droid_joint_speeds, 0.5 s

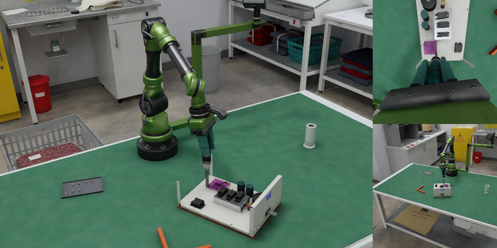R joints -21 3 -19 117 -8 61 125, 357 37 180, 14 11 -98, 58 -82 0, 31. Camera 1417 -569 905, -79 40 -46, 47 88 -4

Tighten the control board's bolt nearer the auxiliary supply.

[0.00, 0.01, 0.00, 0.01, 0.01, -0.01, 0.00, 1.00]
